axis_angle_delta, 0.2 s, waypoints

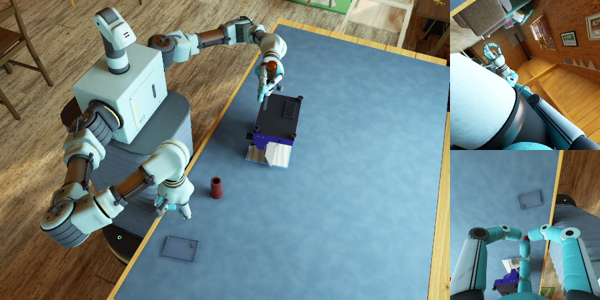R 394 -307 1075, 0 0 -100, -85 52 0, 14, tips 0 -15 132, 13 7 133, -13 7 132. L 495 107 1205, 23 -97 0, 97 23 0, 25, tips 0 -17 142, 16 -14 157, -19 -10 157. Base. Camera 720 -748 2034, -24 57 -79, 92 40 1

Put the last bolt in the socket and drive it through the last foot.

right position: 0.0 -0.3 -0.1; rotation: 1.00 -0.05 0.01 0.1; gripper: 1.4; thumb: 0.0 0.1 0.0; index: 0.0 0.0 0.0; middle: 0.0 0.0 0.0
left position: -0.1 -0.4 0.1; rotation: 0.98 0.18 0.11 0.6; gripper: 3.3; thumb: 0.0 -3.0 -2.8; index: -0.6 1.7 -0.4; middle: 0.6 1.9 -0.5
base: 0.0 -0.1 0.0
